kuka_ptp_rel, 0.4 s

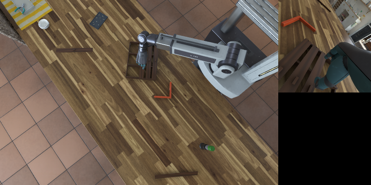R joints 59 80 77 35 -90 -108, 398 -384 106, 0 -2 -100, 70 72 -2, 37, tips 15 10 122, 16 88 122, 6 36 87, -9 32 78, -18 32 70. Torso joints 663. Base. Camera 725 7 1434, -12 -17 -98, -78 62 -2

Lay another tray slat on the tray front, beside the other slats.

PTP_REL {A1 -8.59, A2 -0.07, A3 -34.9, A4 1.27, A5 4.37, A6 6.31}
GRIP(24.1)
SET_thumb({thumb_x 0.0, thumb_y 4.5, thumb_z 0.0})
SET_index({index_x -0.9, index_y -8.2, index_z -0.2})
